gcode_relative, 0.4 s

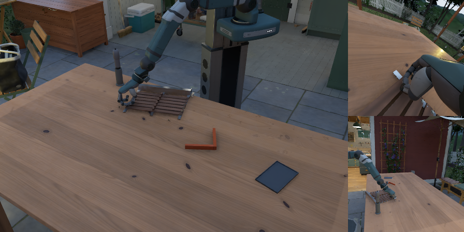R 123 -707 14, 27 -11 -96, -31 -95 2, 0, tips 17 40 106, 19 52 108, 6 43 69. Base. Camera 1489 -1066 880, -76 34 -55, 42 91 -1

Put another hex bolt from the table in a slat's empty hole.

G91 G1 X-21.0 Y2.3 Z11.7 A0.0 B0.0 C-2.0 S0.0
